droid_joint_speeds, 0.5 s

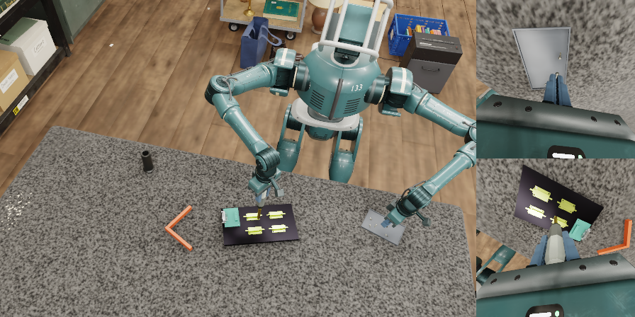R joints 109 37 -113 90 -74 79 -7, 504 -190 187, -1 0 -100, 83 -56 0, 27. L joints 95 62 -117 104 -82 61 93, 425 278 56, -2 -22 -98, 83 -55 11, 2. Torso joints 353. Base. Camera 1270 -137 1359, -61 -12 -79, -23 97 3

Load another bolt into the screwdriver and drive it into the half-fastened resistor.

[-0.01, 0.00, 0.00, 0.00, 0.00, -0.01, 0.00, 1.00, -0.41, -0.09, 0.42, -0.13, 0.60, -0.24, -2.04, 0.97, 0.000, 0.000, 0.000, 0.000]
